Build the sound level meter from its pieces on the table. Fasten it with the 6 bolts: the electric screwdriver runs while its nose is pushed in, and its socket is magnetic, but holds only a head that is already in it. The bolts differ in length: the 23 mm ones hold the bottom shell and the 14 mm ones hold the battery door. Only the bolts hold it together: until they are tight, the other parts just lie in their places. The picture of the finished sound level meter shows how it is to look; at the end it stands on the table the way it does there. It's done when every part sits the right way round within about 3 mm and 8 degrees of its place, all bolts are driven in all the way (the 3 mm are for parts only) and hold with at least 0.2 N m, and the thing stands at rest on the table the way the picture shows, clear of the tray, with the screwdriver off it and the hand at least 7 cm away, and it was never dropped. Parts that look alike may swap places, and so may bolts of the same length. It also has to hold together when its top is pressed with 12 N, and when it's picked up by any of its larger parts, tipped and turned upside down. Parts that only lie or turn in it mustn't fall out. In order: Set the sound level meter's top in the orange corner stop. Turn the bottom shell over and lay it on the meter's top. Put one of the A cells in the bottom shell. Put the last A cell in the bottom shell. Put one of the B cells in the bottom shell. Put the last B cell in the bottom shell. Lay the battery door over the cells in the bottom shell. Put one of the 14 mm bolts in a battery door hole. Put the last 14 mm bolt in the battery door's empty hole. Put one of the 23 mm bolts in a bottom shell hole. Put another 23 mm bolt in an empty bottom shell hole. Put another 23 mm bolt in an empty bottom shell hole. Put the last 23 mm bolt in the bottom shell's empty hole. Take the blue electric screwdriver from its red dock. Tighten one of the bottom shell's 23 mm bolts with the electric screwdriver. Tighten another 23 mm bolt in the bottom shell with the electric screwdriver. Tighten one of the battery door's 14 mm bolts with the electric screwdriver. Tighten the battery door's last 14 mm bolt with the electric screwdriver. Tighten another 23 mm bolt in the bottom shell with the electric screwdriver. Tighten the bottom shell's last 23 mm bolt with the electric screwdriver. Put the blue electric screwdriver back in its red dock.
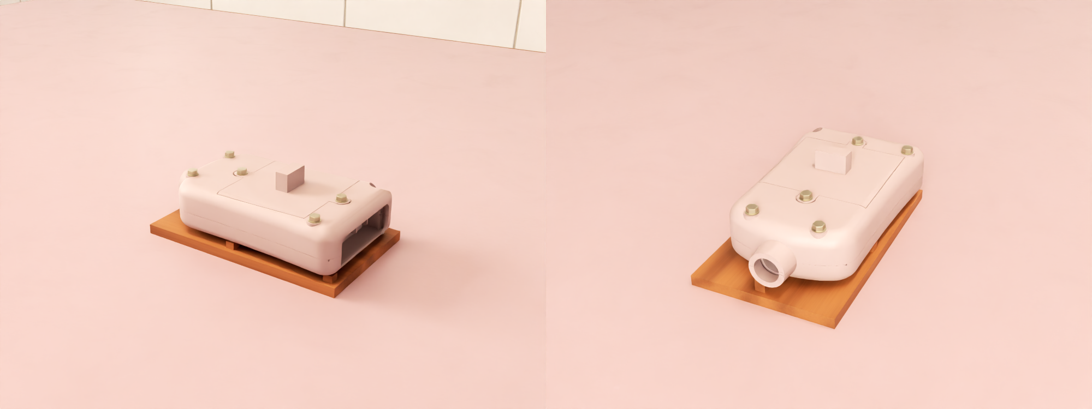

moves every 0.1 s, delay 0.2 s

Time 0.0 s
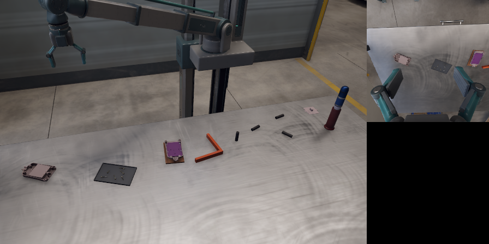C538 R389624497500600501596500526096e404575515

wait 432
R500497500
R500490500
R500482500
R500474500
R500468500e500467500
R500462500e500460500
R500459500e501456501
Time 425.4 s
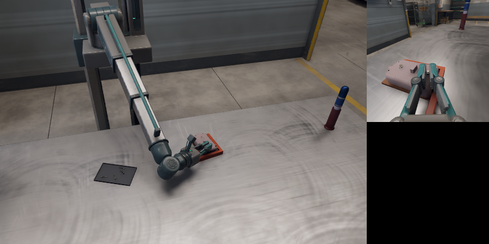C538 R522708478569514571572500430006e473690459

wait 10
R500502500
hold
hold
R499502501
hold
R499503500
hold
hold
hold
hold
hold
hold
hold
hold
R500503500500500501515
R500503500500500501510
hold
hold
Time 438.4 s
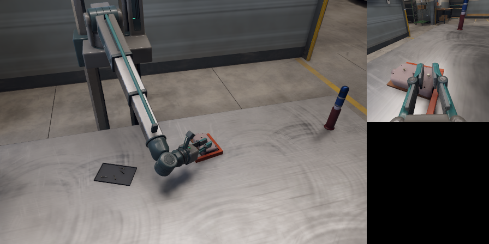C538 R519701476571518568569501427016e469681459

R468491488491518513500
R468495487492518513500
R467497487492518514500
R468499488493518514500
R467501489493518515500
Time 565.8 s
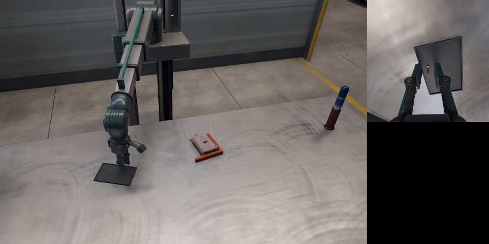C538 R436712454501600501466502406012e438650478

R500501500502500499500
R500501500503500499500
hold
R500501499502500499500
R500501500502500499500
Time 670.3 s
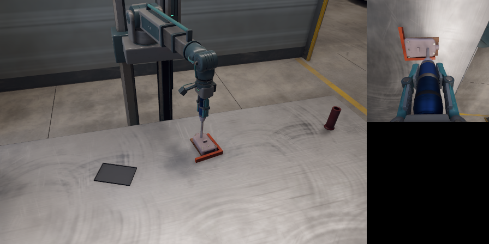C538 R516674495500600503458498591033e504617513

R492508471523500493500
R492509472522500493500
R494507477518500495500
R497502486511500497500
R500494493503500499500
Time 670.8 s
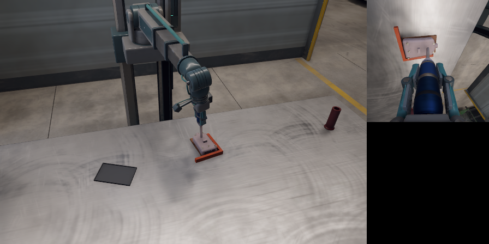C538 R513676483509593536456472585033e499624483

R502487496497500500500
R505483497492500501500
R510482499488500503500
R515484502484500504500
R518487503482500505500
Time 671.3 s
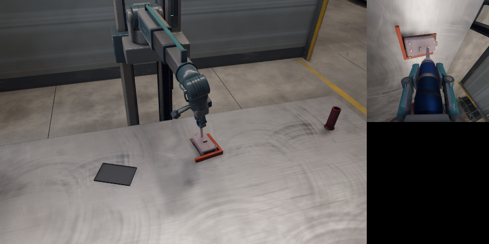C538 R514673480510593536456471585033e500619483

R519490503482500505500
R519493502482500505500
R518495502484500504500
R515497501486500503500
R511498501490500502500
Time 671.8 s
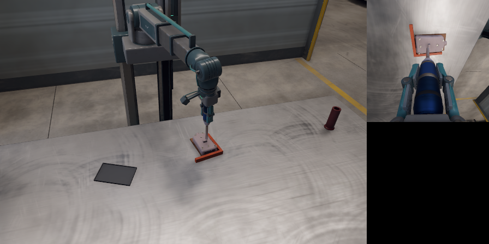C538 R522669481503599511457491590033e510613498

hold
hold
hold
hold
hold
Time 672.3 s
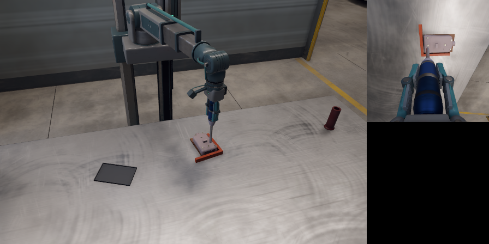C538 R525668481500600500457500591033e513612503

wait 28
R500500500
R499502499
R498504499500500501500
R497506498
R496507498
hold
hold
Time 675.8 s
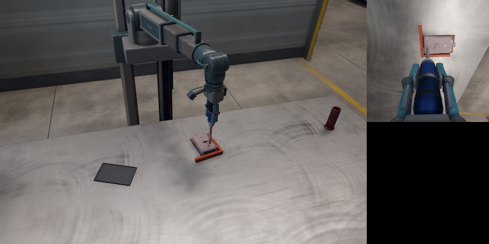C538 R524670481500600500457500591033e513614502

hold
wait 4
R500501500
R500504500
R500505500
R500505500
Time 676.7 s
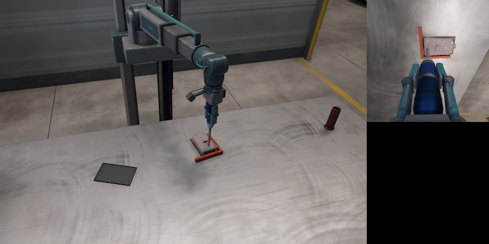C538 R524672480500600500457500591033e512615502

R500505500
R500506500
R500506500
R500506500
R500506500
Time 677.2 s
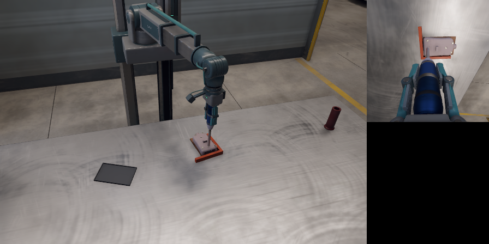C538 R524673480500600500457500591033e512616502

R500506500
R500506500
R500506500
R500507499
hold
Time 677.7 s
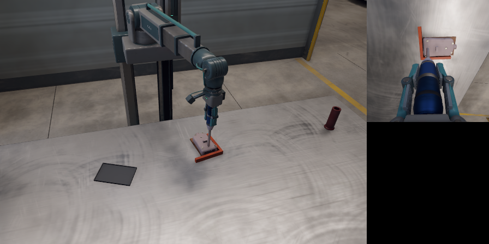C538 R524674480500600500457500591033e512617502

R500508499
hold
hold
hold
hold
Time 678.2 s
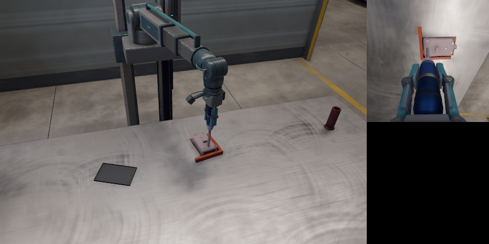C538 R524674480500600500457500590033e512617502

R500508500
hold
hold
hold
R500508499
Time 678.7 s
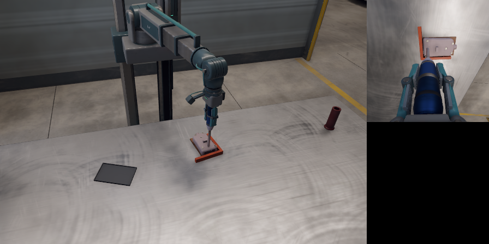C538 R524674481500600500457500590033e512618502

hold
hold
hold
R500508500
hold
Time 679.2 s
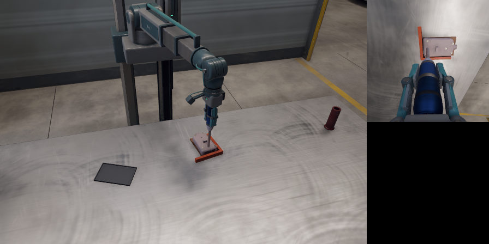C538 R524674480500600500457500590033e512618502

hold
R500508499
hold
R500509499
hold
